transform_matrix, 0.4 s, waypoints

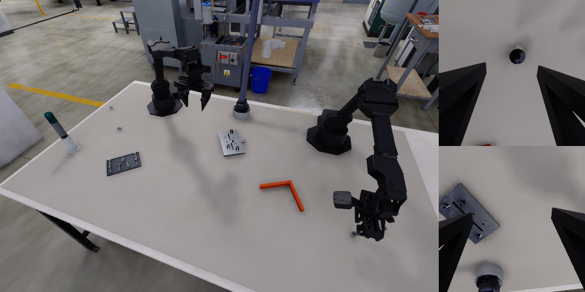R 337 -111 258, 1 -4 -100, -5 -100 4, 66. L 538 542 55, 0 0 -100, 100 -1 0, 43. Camera 967 231 738, -66 -25 -71, -34 94 -2
right matrix: 0.998 -0.055 0.009 0.337 -0.054 -0.998 -0.044 -0.111 0.011 0.043 -0.999 0.258; gripper: 0.066
left matrix: 0.012 1.000 -0.004 0.538 1.000 -0.012 0.002 0.542 0.002 -0.005 -1.000 0.055; gripper: 0.043

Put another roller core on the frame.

right matrix: 0.998 -0.055 0.010 0.337 -0.054 -0.998 -0.044 -0.111 0.012 0.043 -0.999 0.258
left matrix: -0.002 1.000 -0.005 0.542 1.000 0.002 0.005 0.548 0.005 -0.005 -1.000 0.047
